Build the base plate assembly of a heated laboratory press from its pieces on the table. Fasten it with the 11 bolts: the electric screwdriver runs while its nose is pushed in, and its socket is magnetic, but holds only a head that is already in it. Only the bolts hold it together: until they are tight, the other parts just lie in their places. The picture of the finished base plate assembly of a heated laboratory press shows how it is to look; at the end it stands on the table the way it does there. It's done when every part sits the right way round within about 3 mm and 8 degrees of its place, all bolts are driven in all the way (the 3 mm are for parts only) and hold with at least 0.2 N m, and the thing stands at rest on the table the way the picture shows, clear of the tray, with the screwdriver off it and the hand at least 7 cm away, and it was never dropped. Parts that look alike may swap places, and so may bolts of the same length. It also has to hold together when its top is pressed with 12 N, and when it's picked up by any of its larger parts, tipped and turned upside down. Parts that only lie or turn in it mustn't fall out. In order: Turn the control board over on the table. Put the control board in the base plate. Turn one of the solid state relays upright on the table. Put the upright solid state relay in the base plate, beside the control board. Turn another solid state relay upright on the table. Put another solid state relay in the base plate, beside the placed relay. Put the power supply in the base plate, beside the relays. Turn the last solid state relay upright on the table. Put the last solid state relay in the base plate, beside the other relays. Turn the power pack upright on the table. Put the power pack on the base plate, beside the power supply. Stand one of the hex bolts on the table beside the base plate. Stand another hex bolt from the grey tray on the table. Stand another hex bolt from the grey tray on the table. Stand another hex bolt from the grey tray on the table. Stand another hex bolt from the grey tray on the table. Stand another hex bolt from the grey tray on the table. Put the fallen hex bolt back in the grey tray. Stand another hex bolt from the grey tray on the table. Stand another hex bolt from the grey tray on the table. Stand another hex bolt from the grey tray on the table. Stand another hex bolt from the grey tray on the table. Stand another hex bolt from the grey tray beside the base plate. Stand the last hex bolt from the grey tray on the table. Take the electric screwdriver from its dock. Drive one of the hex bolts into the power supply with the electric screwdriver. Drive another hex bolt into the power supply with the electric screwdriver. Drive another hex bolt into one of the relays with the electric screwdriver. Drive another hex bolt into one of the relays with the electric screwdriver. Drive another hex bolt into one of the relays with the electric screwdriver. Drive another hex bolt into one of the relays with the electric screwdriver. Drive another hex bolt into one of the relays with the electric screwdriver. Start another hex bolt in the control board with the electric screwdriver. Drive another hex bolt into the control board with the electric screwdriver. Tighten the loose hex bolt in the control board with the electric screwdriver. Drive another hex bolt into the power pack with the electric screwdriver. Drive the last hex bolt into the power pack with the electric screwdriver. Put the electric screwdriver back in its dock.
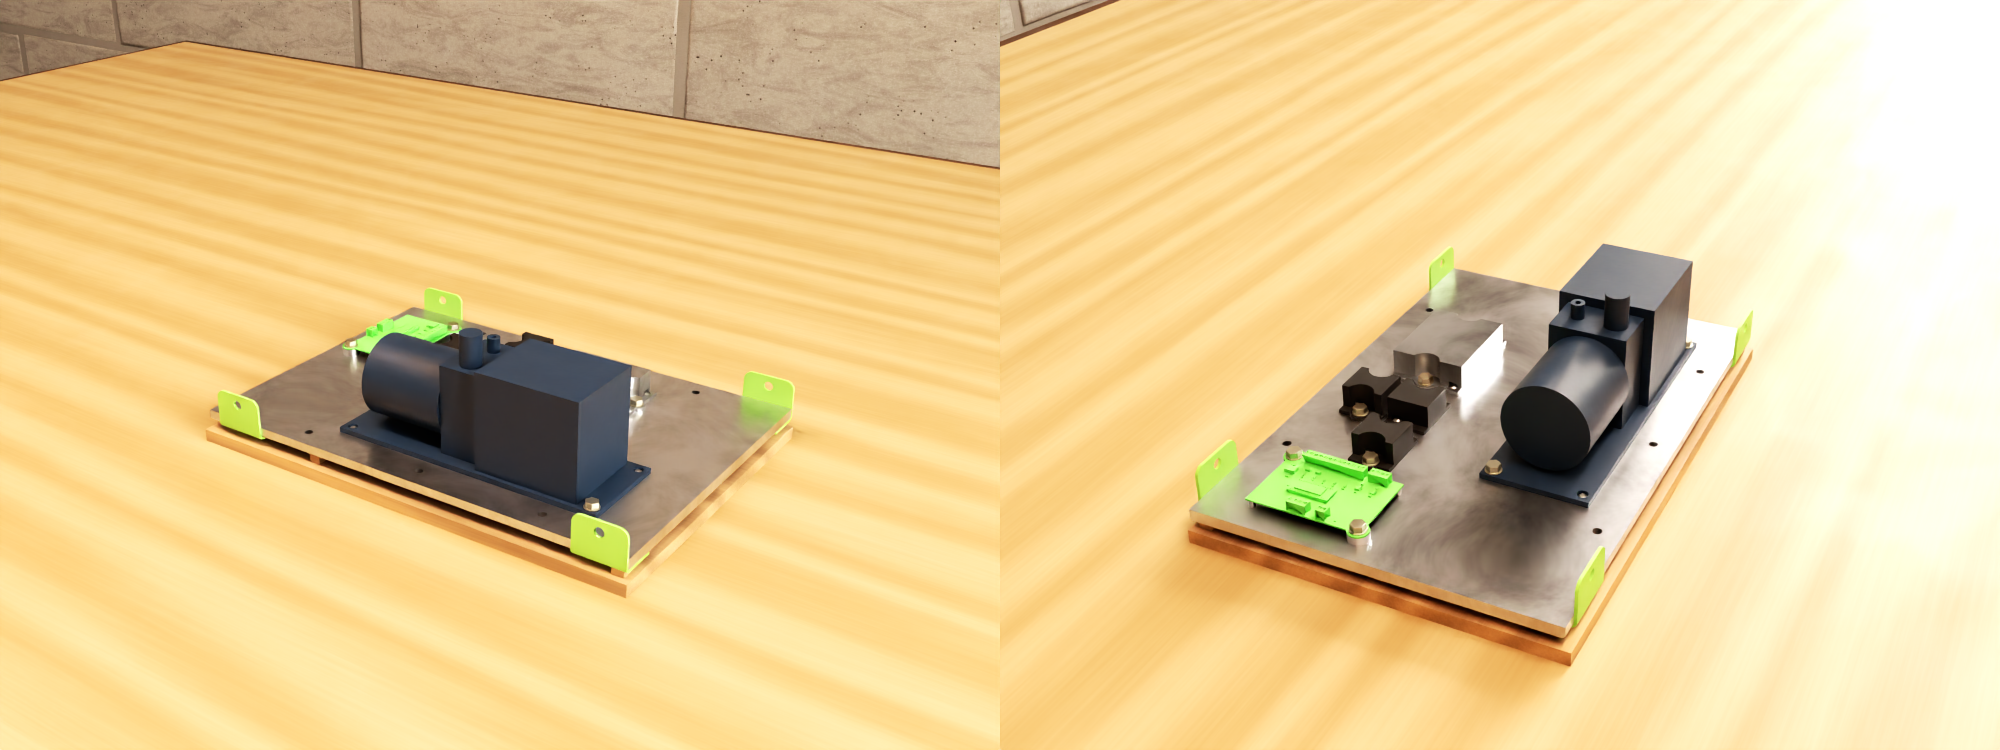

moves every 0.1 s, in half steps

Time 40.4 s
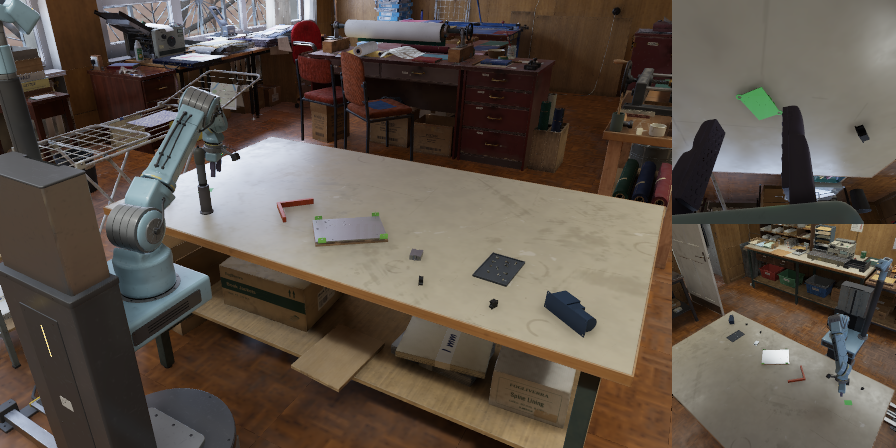C527 R384680712488599501485499401047e399597636

R450542533501468504495
R457538528501474502500
R471528521501482502500
R484516510501490502500
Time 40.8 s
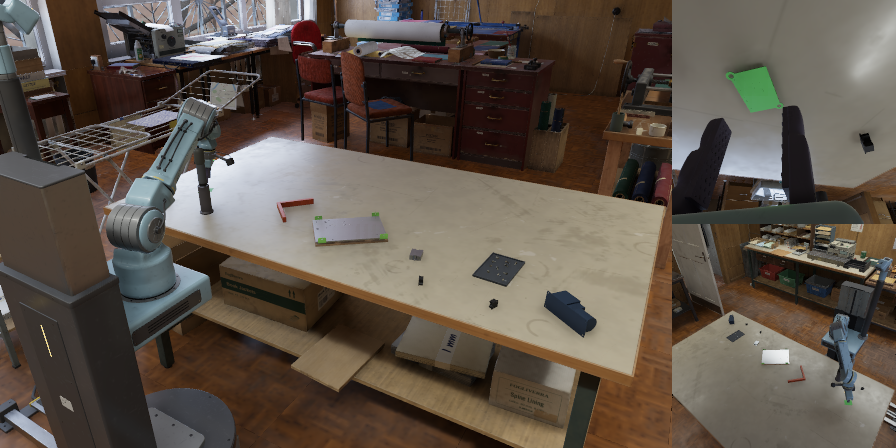C527 R376687718486599499503500400042e395606643

hold
hold
hold
hold
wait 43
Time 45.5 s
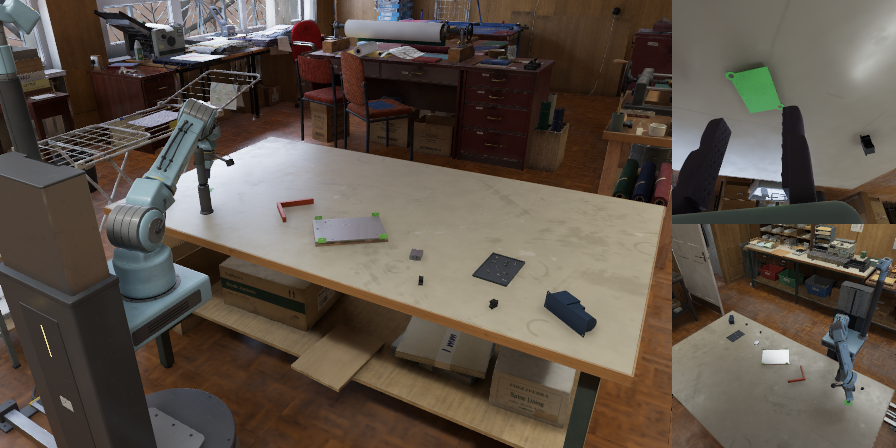C527 R376687718486599499503500400042e395607643

R501502502501500504500
R503504503501500508500
R505506502500500517500
R505508502498500524500
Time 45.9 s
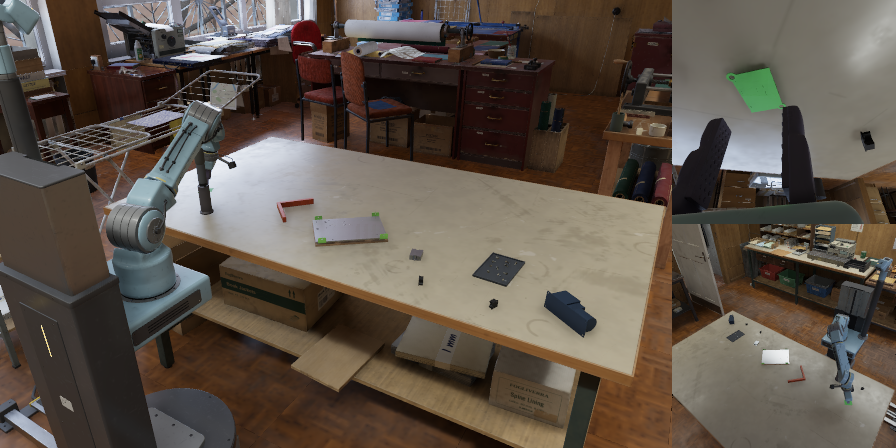C527 R377688718476597499503500400042e398609643

R510512503497500529500
R508514504498500530500
R508514504501500532500
R510514503501500533500
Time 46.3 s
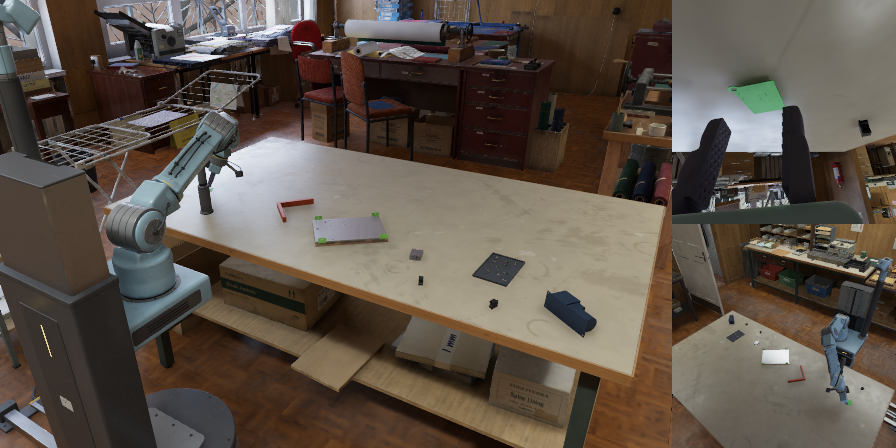C527 R378691719455589499504501400042e408617643

R508516504498500530500
R505520502499500526500
R499522503499500520500
R498520501500500513500
